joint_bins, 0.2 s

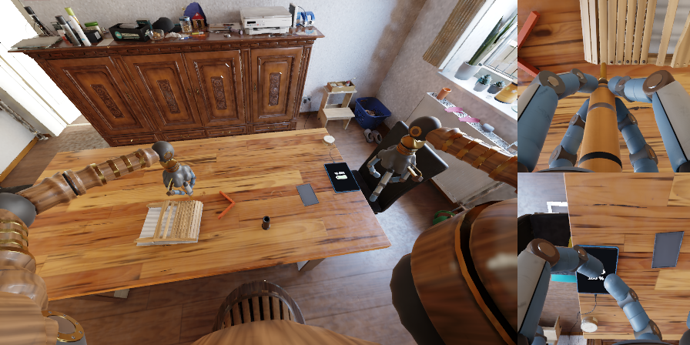R joints 92 83 -101 104 80 -81 -32, 518 -631 318, 0 -1 -100, 70 71 0, 9, tips 0 -15 163, 146 0 158, 0 14 163, -146 0 158. L joints 53 74 -108 96 72 -74 -3, 668 287 193, 0 -1 -100, -63 77 -1, 23, tips 0 21 179, 23 0 179, 0 -22 178, -20 0 178. Torso joints 514. Base. Camera 111 -12 991, 61 -9 -79, -14 -99 0

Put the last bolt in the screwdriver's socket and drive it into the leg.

128 128 128 128 128 128 128 13 128 128 128 128 128 128 128 128 128 128 128 128 128 127 127 128 127 128 128 11 128 128 128 128 128 128 128 128 128 128 128 128 128 128 128 128
